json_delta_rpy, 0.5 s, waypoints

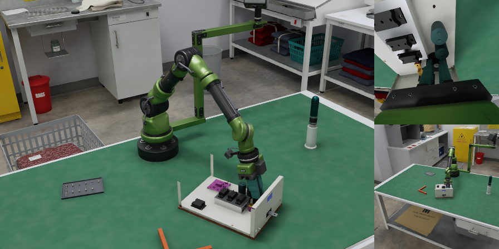R 503 134 55, 25 12 -96, -45 89 -1, 16. Camera 1417 -569 905, -79 40 -46, 47 88 -4

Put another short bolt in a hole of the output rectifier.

{"arm": {"position": {"x": -3.1, "y": -2.6, "z": 17.6}, "rotation": {"roll": -0.1, "pitch": 0.6, "yaw": -0.3}}}
